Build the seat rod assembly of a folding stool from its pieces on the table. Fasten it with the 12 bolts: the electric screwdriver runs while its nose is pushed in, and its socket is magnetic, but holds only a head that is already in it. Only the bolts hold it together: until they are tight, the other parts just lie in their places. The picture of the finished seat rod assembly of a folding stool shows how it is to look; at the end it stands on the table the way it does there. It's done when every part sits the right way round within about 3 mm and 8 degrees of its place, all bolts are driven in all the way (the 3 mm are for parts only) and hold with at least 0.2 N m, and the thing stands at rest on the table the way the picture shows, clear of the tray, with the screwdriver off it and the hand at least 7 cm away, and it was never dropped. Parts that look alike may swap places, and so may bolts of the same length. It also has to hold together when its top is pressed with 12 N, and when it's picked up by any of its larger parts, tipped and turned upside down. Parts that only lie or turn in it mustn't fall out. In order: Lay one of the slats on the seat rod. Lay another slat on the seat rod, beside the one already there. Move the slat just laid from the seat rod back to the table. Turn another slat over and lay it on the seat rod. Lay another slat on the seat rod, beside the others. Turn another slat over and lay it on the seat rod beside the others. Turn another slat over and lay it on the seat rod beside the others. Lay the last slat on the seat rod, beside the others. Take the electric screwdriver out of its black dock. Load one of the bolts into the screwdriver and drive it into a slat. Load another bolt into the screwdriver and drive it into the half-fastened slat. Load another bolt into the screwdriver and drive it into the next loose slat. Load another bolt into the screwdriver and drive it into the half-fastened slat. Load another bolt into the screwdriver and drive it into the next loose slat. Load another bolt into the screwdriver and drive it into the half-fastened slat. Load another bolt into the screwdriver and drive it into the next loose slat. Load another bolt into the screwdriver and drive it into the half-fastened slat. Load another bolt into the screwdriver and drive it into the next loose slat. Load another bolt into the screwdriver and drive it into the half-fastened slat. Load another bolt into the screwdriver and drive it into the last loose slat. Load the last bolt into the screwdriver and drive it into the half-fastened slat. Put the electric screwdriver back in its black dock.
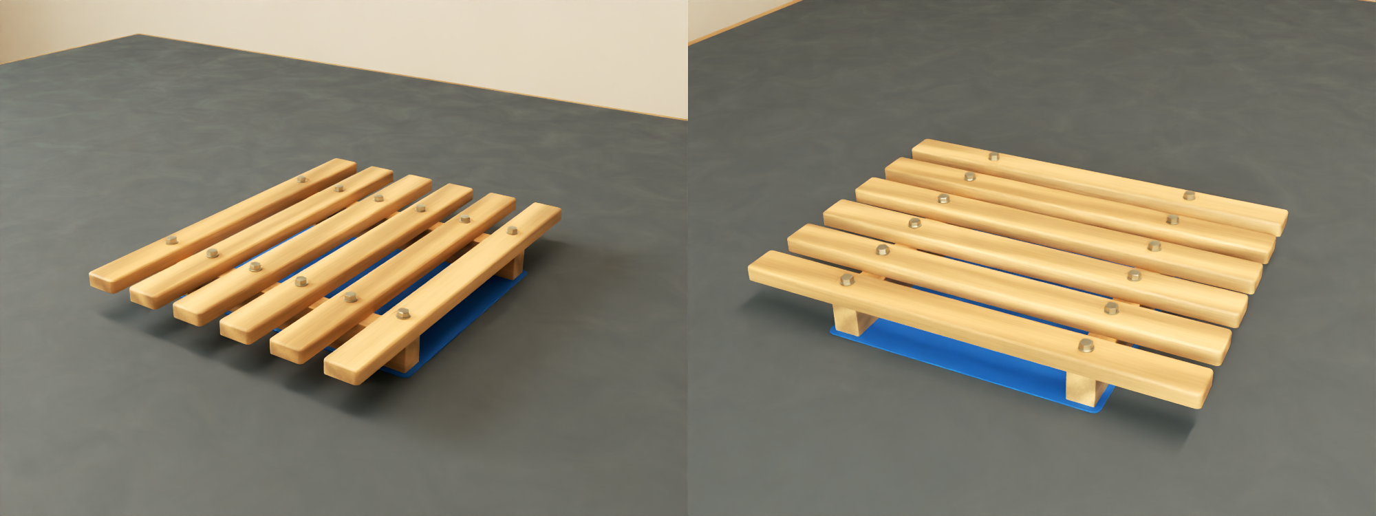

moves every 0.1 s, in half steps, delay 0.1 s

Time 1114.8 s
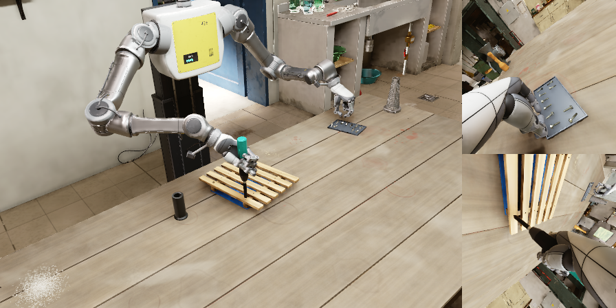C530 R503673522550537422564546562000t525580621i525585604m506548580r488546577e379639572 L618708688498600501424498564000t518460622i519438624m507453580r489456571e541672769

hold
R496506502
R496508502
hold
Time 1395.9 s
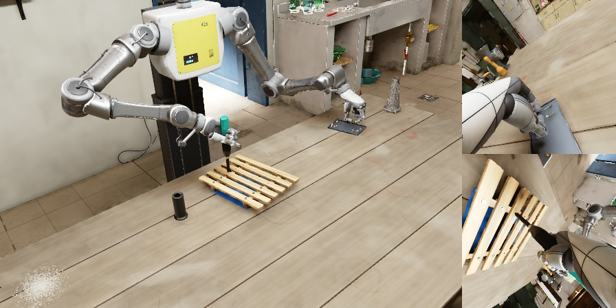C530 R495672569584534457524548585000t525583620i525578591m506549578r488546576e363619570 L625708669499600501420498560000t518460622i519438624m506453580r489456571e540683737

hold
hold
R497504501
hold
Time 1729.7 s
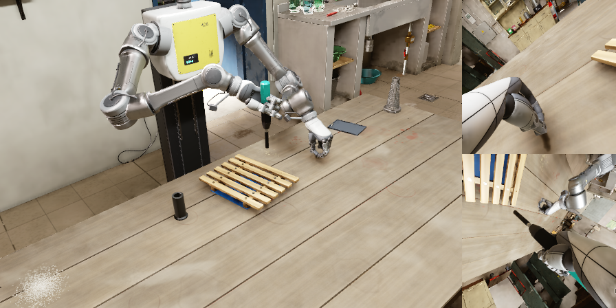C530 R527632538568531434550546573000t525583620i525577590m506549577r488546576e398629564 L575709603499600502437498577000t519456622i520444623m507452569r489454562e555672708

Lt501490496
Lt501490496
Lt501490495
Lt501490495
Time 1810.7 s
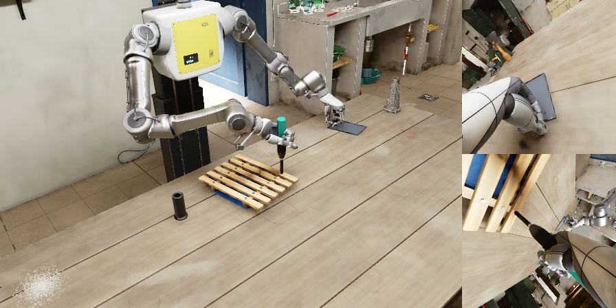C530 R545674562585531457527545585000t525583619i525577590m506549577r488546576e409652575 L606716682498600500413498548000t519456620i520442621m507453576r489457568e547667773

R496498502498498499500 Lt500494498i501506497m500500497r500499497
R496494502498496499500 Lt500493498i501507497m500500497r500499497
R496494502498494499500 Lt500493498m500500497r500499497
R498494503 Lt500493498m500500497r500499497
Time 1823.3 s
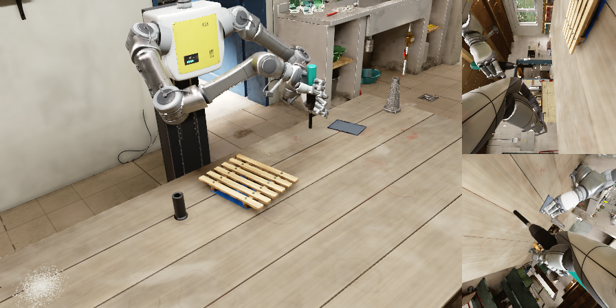C530 R572631572584530455528546584000t525583619i525577590m506549577r488546576e439632572 L584671617573553457536524590000t519456621i520443622m507451568r489453560e570656748

R526482522 L482498455501528477500t498492497
R524488525 L483496456502528478500t498492497
R522492528 L483496456502528478500t498493496
R520494527 L484496454503528476500t498493496
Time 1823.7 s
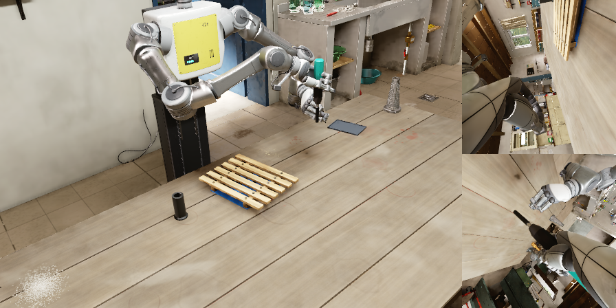C530 R578628576584530455528546584000t525583619i525577590m506549577r488546576e446629574 L580671607572542444555516582000t519456621i520443622m507451568r489453560e574654742

R520496525 L483494456502526478500t498493496
R519498526 L485494460501524479500t498492497
R517500525 L489496469501520484500t498492497
R516498522 L491498480502514489500t498492497
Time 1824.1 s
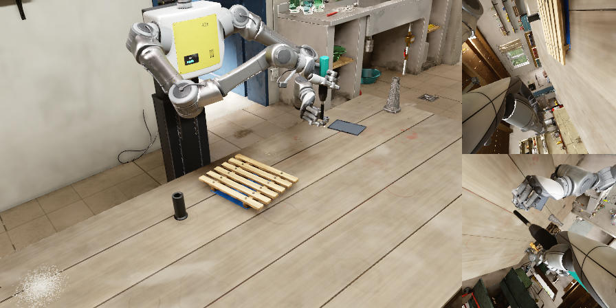C530 R584628582584530455528546584000t525583619i525577590m506549577r488546576e452629577 L576670596565530431572502569000t519456621i520443622m507451568r489453560e576651735

R510500518 L492496490502508494500t498492496
R504504512 Lt498493496
R500506504 Lt498493496
R496506502 Lt498492496
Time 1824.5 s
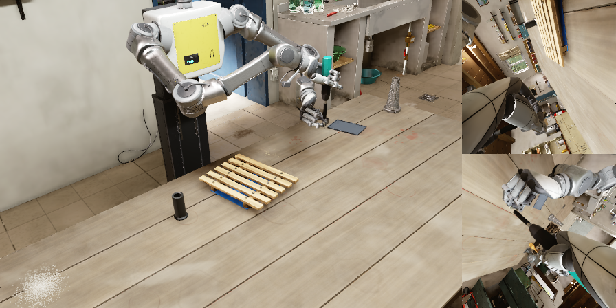C530 R587629585584530455528546584000t525583619i525577590m506549577r488546576e455630579 L575670594563528428576499565000t519456621i520443622m507451568r489453560e578650732

Lt498492497
Lt498492497
Lt498492497
L497498501t498492496
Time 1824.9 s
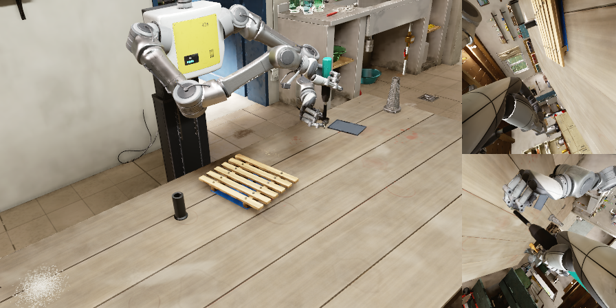C530 R587631585584530455528546584000t525583619i525577590m506549577r488546576e455630579 L575669594563528428576499565000t519456621i520443622m507451568r489453560e578650732

Lt498493496
Lt498493496
Lt498492496
Lt498492497
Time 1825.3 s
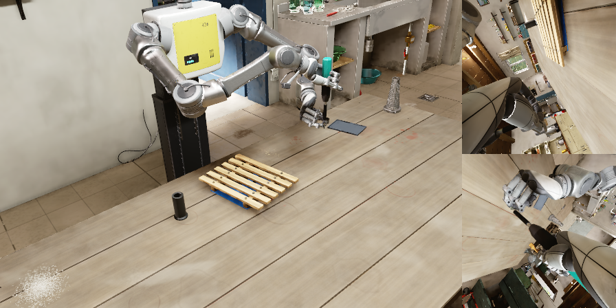C530 R587631585584530455528546584000t525583619i525577590m506549577r488546576e455630579 L575670594563528428576499565000t519456621i520443622m507451568r489453560e578650732

Lt498492497
Lt498492496
Lt498492496
Lt498492496
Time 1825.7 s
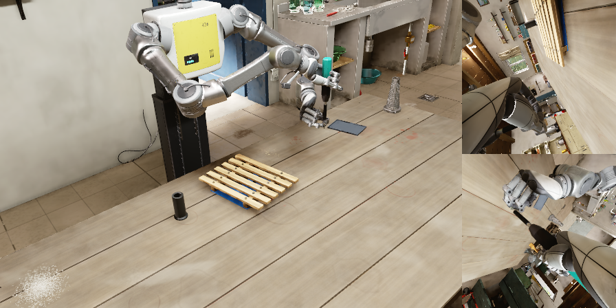C530 R587631585584530455528546584000t525583619i525577590m506549577r488546576e455630579 L575670594563528428576499565000t519456621i520443622m507451568r489453560e578650732

Lt498492496
Lt498492496
Lt498492496
Lt498492496
Lt498492496
Lt498492496
Lt498492496
Lt498492496
Lt498492496
Lt498492496
Lt498492496
Lt498492496
Lt498492496
Lt498492496
Lt498492496
Lt498492496
Lt498492496
Lt498492496
Lt498492496
Lt498492496
Lt498492496
Lt498492496
Lt498492496
Lt498492496
Lt498492496
Lt498492496
Lt498492496i501506498
Lt498492496
Lt498492496
Lt498492496
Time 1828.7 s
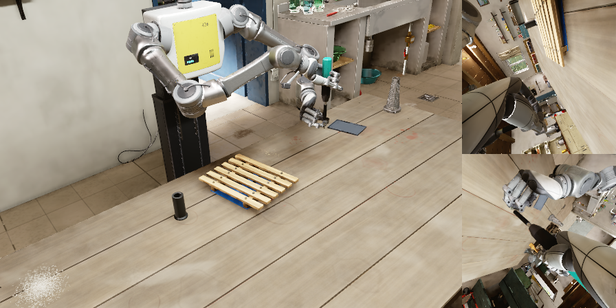C530 R587631585584530455528546584000t525583619i525577590m506549577r488546576e455630579 L575670594563528428576499565000t519456621i520443623m507451568r489453560e578650732

Lt498492496
Lt498492496
Lt498492496
Lt498492496
Lt498492496
Lt498492496
Lt498492496
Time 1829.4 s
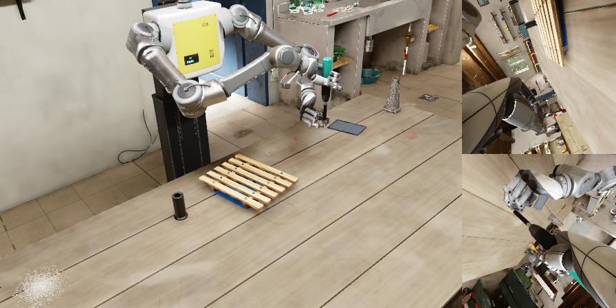C530 R587631585584530455528546584000t525583619i525577590m506549577r488546576e455630579 L575670594563528428576499565000t519456621i520443623m507451568r489453560e578650732

Lt498492496
Lt498492496
Lt498492496
Lt498492496
Lt498492496
Lt498492496
Lt498492496
Lt498492496
Lt498492496
Lt498492496
Lt498492496
Lt498492496
Lt498492496
Lt498492496
Lt498492496
Lt498492496
Lt498492496
Lt498492496
Lt498492496
Lt498492496
Lt498492496
Lt498492496
Lt498492496
Lt498492496
Lt497492496
Lt497492496
Lt497492496
Lt497492496
Lt497492496
Lt497492496
Lt497492496
Lt497492496
Lt497492496
R497498501 Lt497492496
R500500504502488501500 Lt497492496
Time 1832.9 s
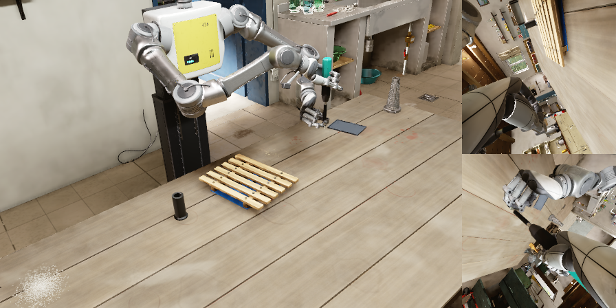C530 R587631585584530455528546584000t525583619i525577590m506549577r488546576e455630579 L575670594563528428576499565000t519456621i520443623m507451568r489453560e578650732

R502504508502476501500 Lt497492496
R502504508500472500500 Lt497492496
R500504507500472500500 Lt497492496
R500502507502472501500 L497496501t497492496
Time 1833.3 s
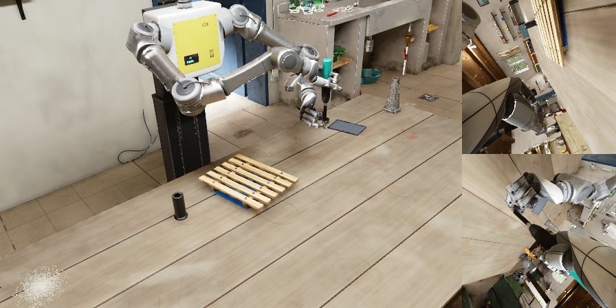C530 R588632587590530467517546587000t525583619i525577590m506549577r488546576e454627577 L575670594563528428576499565000t519456621i520443623m507451568r489453560e578650732

R502502508502470501500 Lt497492496
R502502511502470501500 Lt497492496
R500502512502472501500 Lt497492496
R497500508501482503500 Lt497492496
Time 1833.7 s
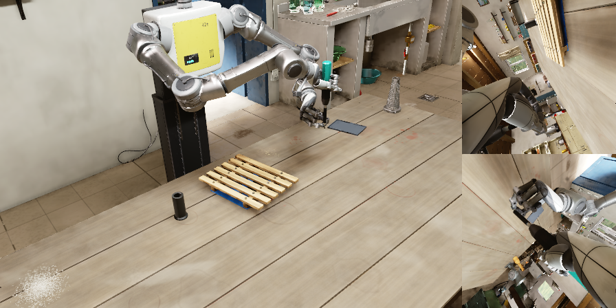C530 R589634589595529487498546589000t525583619i525577590m506549577r488546576e456623577 L575669594563528428576499565000t519456621i520443623m507451568r489453560e578650732

R496500502 Lt497492496
R499500502 Lt497492496
R501500503 Lt497491496i501507497
R500500504 Lt497491496
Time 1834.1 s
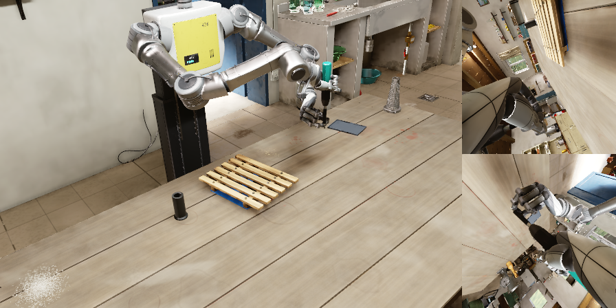C530 R590634590595530495491545589000t525583619i525577590m506549577r488546576e458622578 L575670594563528428576499565000t519456621i520443623m507451568r489453560e578650732

R498500506i500497497 Lt497490496
Lt497490496
R494496506 Lt498490496
R491496503 Lt498490495
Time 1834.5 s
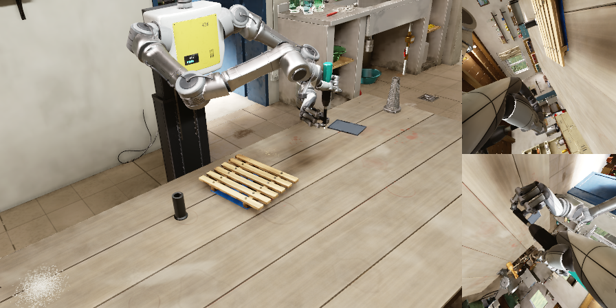C530 R590635591595530495491545589000t525583619i525577590m506549577r488546576e459622578 L576669594563528428576499565000t519456622i520444623m507451568r489453560e578650732

R489496502 Lt498491495
R490496501m500500496 Lt497491495
R492496497 Lt497491495
R495496497 Lt497490496
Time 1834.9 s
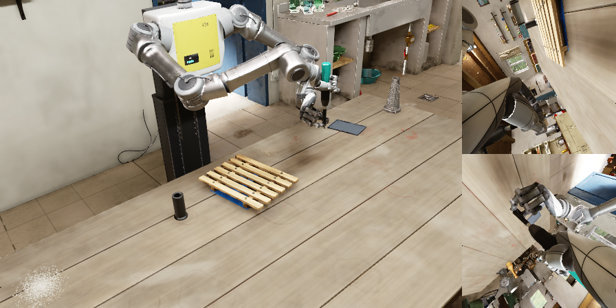C530 R589635591595530495491546588000t525583619i525577590m506549577r488546576e457623578 L575669594563528428576499565000t519456622i520444623m507451568r489453560e578650732

R498496496 Lt497490496
R501496498 Lt497490496
R502496501 Lt497491495
R500496504 Lt497491495
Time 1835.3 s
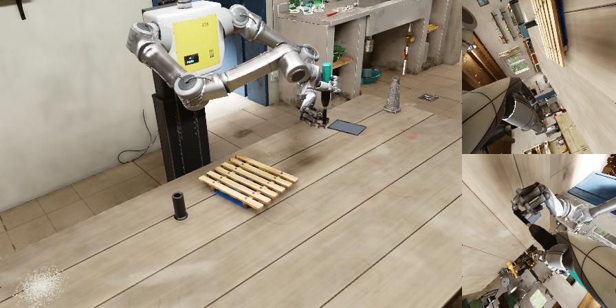C530 R590635590595529495491545589000t525583619i525577590m506549577r488546576e458623578 L576669594563528428576499565000t519456622i520443623m507451568r489453560e578650732

Lt497491495
R495496504 Lt497491495
R492496505 Lt497491495
R491496503500496500500 Lt497490495
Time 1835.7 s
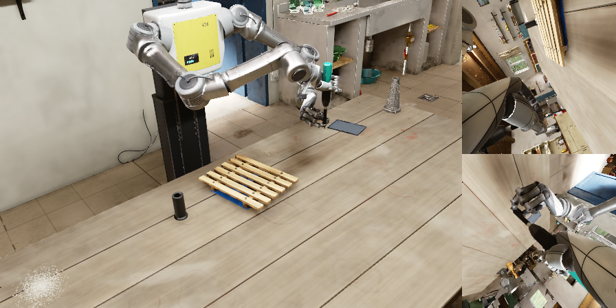C530 R590635591595530495491545589000t525583619i525577590m506549577r488546576e458622578 L576669594563528428576499565000t519456622i520443623m507451568r489453560e578650732

R493496503500492500500 Lt497490496
R496498502501490503500 Lt497490496
R499498502501488503500 Lt497490496
R500498504501486503500 Lt497491495
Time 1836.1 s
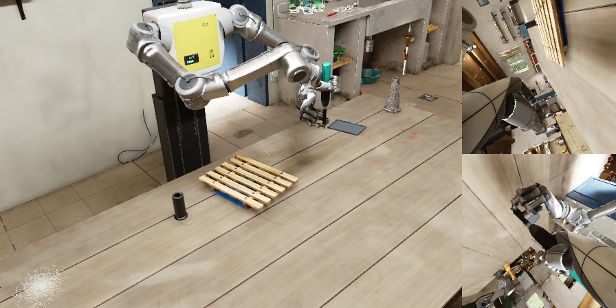C530 R590635592596530499487546588000t525583619i525577590m506549577r488546576e459622579 L575669594563528428576499565000t519456622i520443623m507451568r489453560e578650732

R498496506501488503500 Lt497491495
R496496502499502502500 Lt497491495
R495496497499516502500 Lt497491495
R491498492499524502500 Lt497491495
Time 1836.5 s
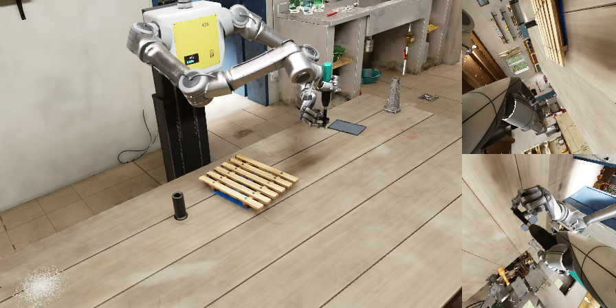C530 R590635592595530505481546587000t525583619i525577590m506549577r488546576e461621580 L576670594563528428576499565000t519456622i520443623m507451568r489453560e578650732

R489498491500526500500 Lt497490495
R491498492500526500500 Lt497490495
R492498495500522500500 Lt497490495
R496496500500506500500 Lt497490495
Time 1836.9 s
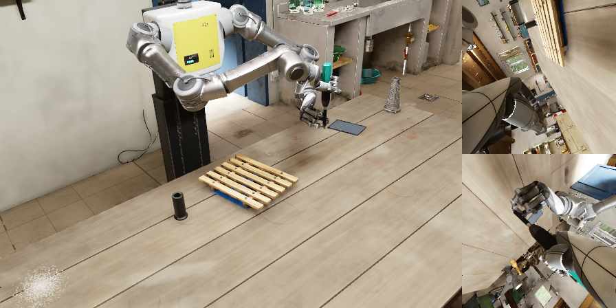C530 R589635590594530487498546589000t525583619i525577590m506549577r488546576e456623577 L575670594563528428576499565000t519456622i520443623m507451568r489453560e578650732

R497496505500492500500e506490502 Lt497490495
R497496505500490500500 Lt497490495
Lt497490495
Lt497490495
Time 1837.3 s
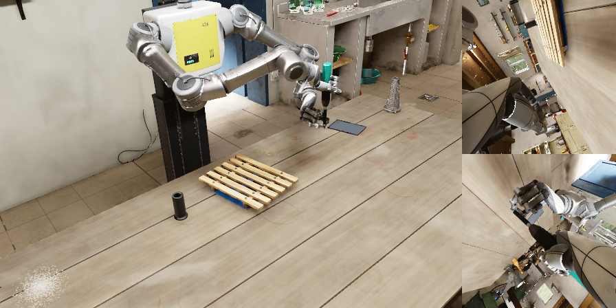C530 R589635590595530487498546589000t525583619i525577590m506549577r488546576e456623577 L576670594563528428576499565000t519456622i520443623m507451568r489453560e578650732

R496496502 Lt497490495
Lt497490495
Lt497490495
Lt497490495
Lt497490495
Lt497490495
Lt497490495
Lt497490495
Lt497490495
Lt497490495
Lt497490495
Lt497490495
Lt497490495
Lt497490495
Lt497490495
Lt497490495
Lt497490495
Lt497490495
Lt497490495
Lt497490495
Lt497490495
Lt497490495
Lt497490495
Lt497491495
Lt497491495
Lt497490495
Lt497490496
Lt497490496
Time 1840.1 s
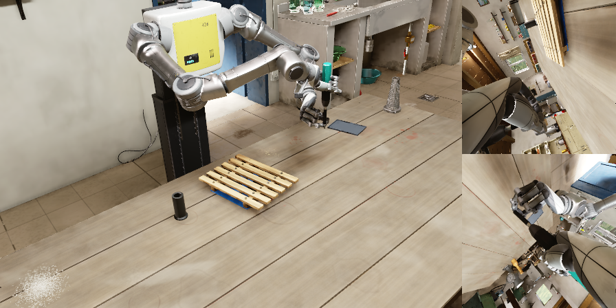C530 R590635590595530487497546589000t525583619i525577590m506549577r488546576e456623577 L575670594563528428576499565000t519456622i520444623m507451568r489453560e578650732

Lt497490495
Lt497491495
Lt497491495
Lt497491495
Lt497491495
Lt497490495
Lt497490495
Lt497490495
Lt497490495
Lt497490495
Lt497490495
Lt497490495
Lt497490495
Lt497490495
Lt497490495
Lt497490495
Lt497490495
Lt497490495
Lt497490495
Lt497490495
Lt497490495
Lt497490495
Lt497490495
Lt497490495
Lt497490495
Lt497490495
Lt497490495
Lt497490495
Lt497490495
L497498501t498493497i501505498
Lt499498499i500502499
Lt500501500i500499500
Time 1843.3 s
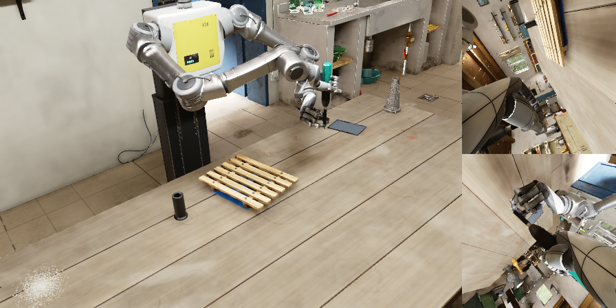C530 R590635590595530487497546589000t525583619i525577590m506549577r488546576e456623577 L575670594563528428576499565000t519456622i520443623m507451568r489453560e578650732

L497500501
L497502501
L495502504
L494500506t500502500i500498500
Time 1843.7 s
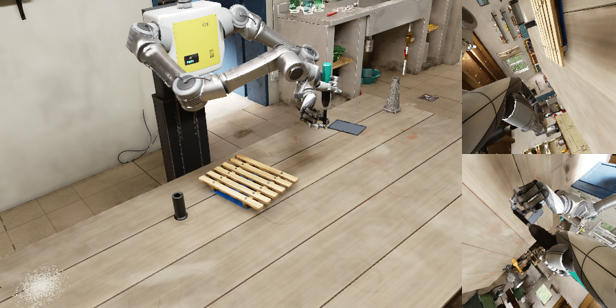C530 R590635590595530487497546589000t525583619i525577590m506549577r488546576e456623577 L576670594563528428576499565000t518457622i520442623m507451568r489453560e577650732

Lt499506500i499494500m500500501r500501501
Lt499507500i499492500m500501505r500502505
Lm500501506r500503507
Lm500500506r500503507
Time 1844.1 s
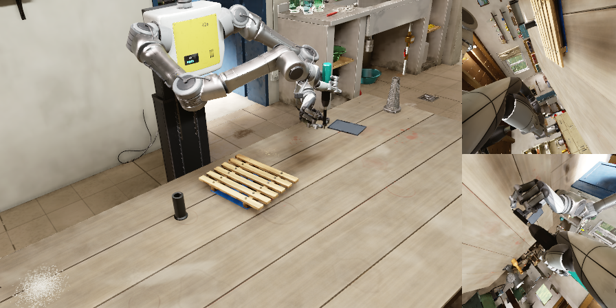C530 R590635590595530487497546589000t525583619i525577590m506549577r488546576e456623577 L575670594563528428576499565002t518463622i519436623m507452571r489455563e577651733

Lm500500507r500501506
hold
Lm500501504
Lm500500502r500500501
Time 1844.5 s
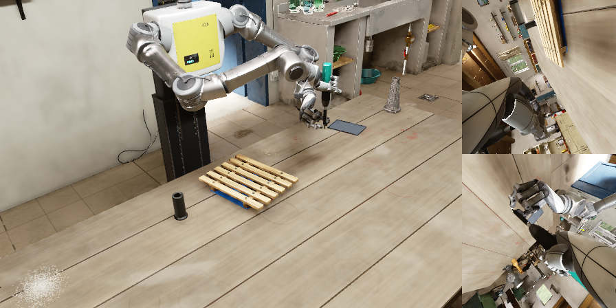C530 R590635590595530487497546589000t525583619i525577590m506549577r488546576e456623577 L575670594563528428576499565005t517464622i519434623m507453579r489456571e577651733

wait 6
Lm500500501
hold
R497496501 L495496504
R502494494 L485492516
R504492486 L476488530t500499500i500501500
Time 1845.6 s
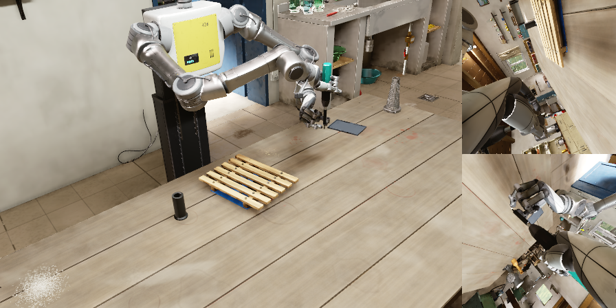C530 R590635590595530487497546589000t525583619i525577590m506549577r488546576e456623577 L575670594563528428576499565005t517464622i519434623m507453580r489456571e577651733

R495492482 L478482545503494509500i500502500
R476496485 L487480553507488519500t500498499i500502499m500500499
R449506494502502501500 L503484552509482523500t501494499i501506498m500500497r500500497
R430516502 L513490546510480525500t501491497i502509496m500500496
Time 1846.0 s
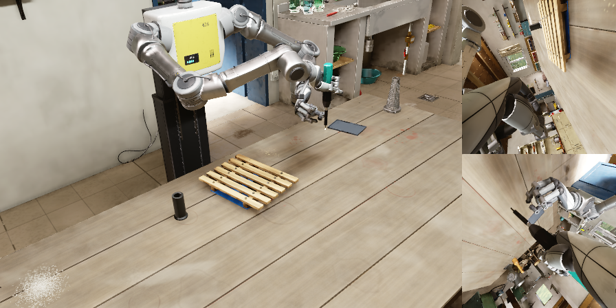C530 R589635586595530488497546589000t525583619i525577590m506549577r488546576e456622576 L572668604564534431573502569003t517463622i519435623m507453580r489456571e579646740

R424518508500502500500 L517492544509480527500t500492498r500500497
R426516512500502500500e433524478 L520492544509480527500t500493498i501506498m500500497r500500497
R429516511502502501500 L521492545510480528500t500496499m500500497r500500497
R428516508501502503500 L522492543512480526500t499505503i499496504m499500502r500500504
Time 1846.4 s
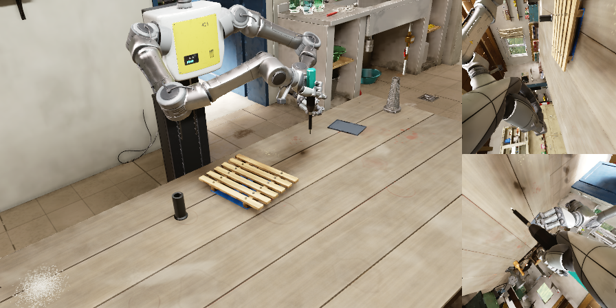C530 R576638587595529486499546589000t525583619i525577590m506549577r488546576e441629571 L576667613565550442562510578000t519456620i520442620m507453576r489456568e582638747

R426518507499502502500 L521492542512480526500m499499504
R426516507500502500500 L521490542510478528500
R426516507502502501500 L521490542509478527500m500500502
R425516509 L523490541510480525500t500501500m500500502e511448519
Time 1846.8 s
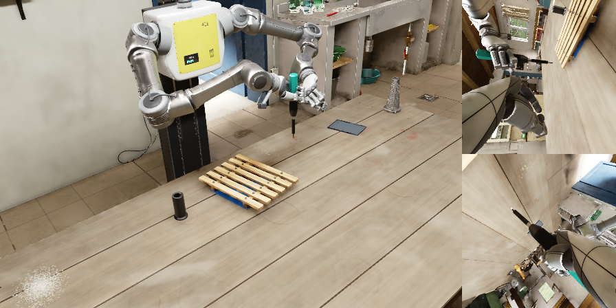C530 R560643589594530484501546589000t525583619i525577589m506549577r488546576e426634568 L582667623560567456547515587000t518459622i520439624m506452578r489457571e584628753

R426516512502502501500 L523490541512480526500
R427516510 L522492540510480528500m500500501
R428518508500502500500 L522492540510480528500
R428518508 L522494543512480526500
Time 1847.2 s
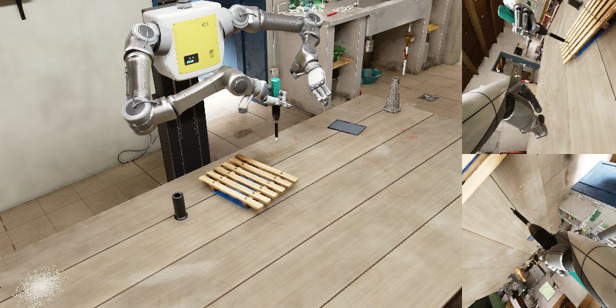C530 R545647591594530482502546589000t525583619i525577589m506549577r488546576e410639568 L587666632550581470530516594000t518461623i519438624m506452580r489456571e586617758

R428518508502502501500 L525494542512480526500
R427520510 L526492541510480528500
R430522509499502502500 L525490542510480528500
R438526508499502502500 L524492544510480528500
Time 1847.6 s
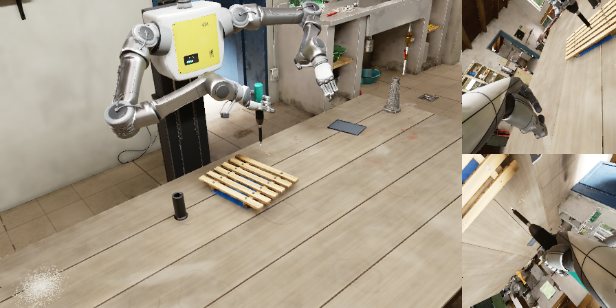C530 R527652593594530481504546589000t525583619i525577589m506549577r488546576e395641569 L593667643532593485510513599000t518461623i519438624m507453580r489456571e586605763

R455532507 L522494543512480526500
R473536504 L522494543510480525500
R489536502 L523494541510480525500
R494532501 L521492537509482523500
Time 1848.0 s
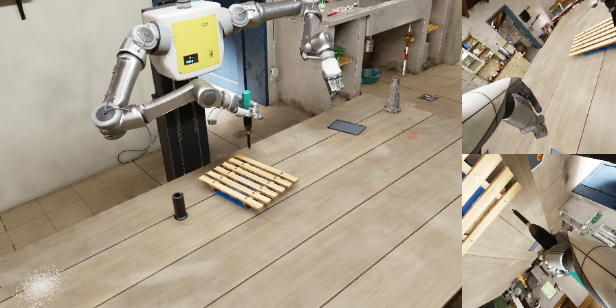C530 R518659594593530480504546589000t525583619i525577589m506549577r488546576e384644572 L598666653514599495493506600000t518461623i519438624m507453580r489456571e585594767

R496526502 L515494529506488516500
R497518501 L507496519505492510500
R497508501
hold
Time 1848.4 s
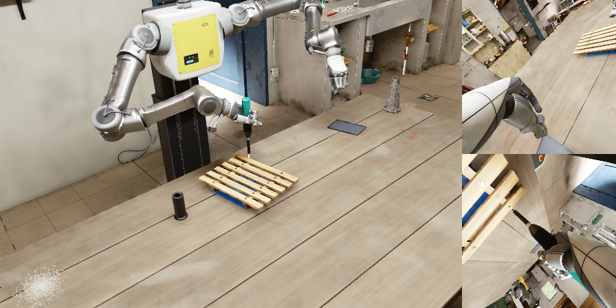C530 R518665594593530480504546589000t525583619i525577589m506549577r488546576e383646574 L601666660501600501483500599000t518461623i519438624m507453580r489456571e583588769

L497498501500500500500
hold
hold
hold
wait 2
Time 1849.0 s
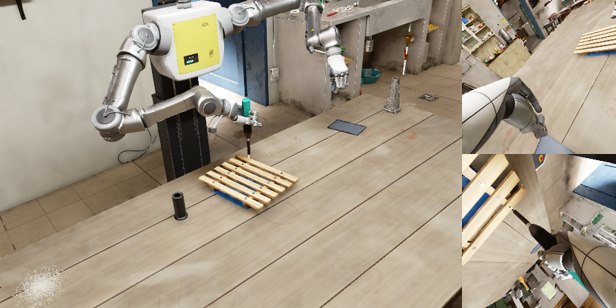C530 R518665594593530480504546589000t525583619i525577589m506549577r488546576e383646574 L601666660500600502482498598000t518461623i519438624m507453580r489456571e583588769

hold
hold
hold
hold
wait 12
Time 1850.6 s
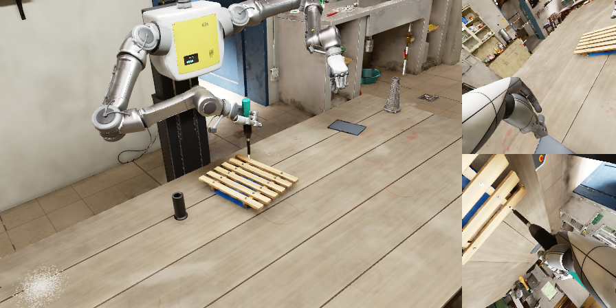C530 R518665594593530480504546589000t525583619i525577589m506549577r488546576e383646574 L601666660500600502482498598000t518461623i519438624m507453580r489456571e583588769

hold
hold
hold
hold
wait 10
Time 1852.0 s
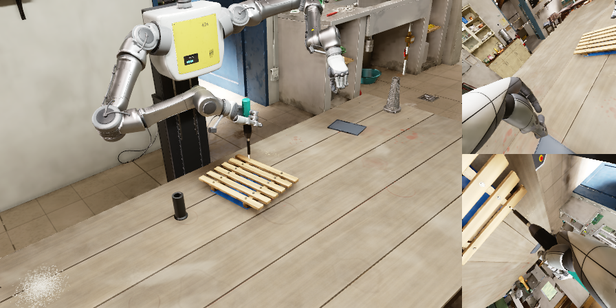C530 R518665594593530480504546589000t525583619i525577589m506549577r488546576e383646574 L601666660500600502482498598000t518461623i519438624m507453580r489456571e583588769

hold
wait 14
R497502501
R497504501
R499504502
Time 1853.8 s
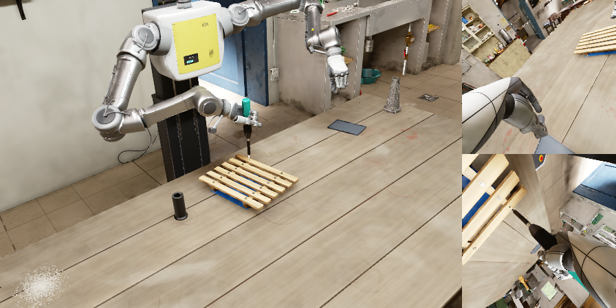C530 R518666594593530480504546589000t525583619i525577589m506549577r488546576e383647574 L601666660500600502482498598000t518461623i519438624m507453580r489456571e583588769

R499502502
R497502501
R498500499
R498500499
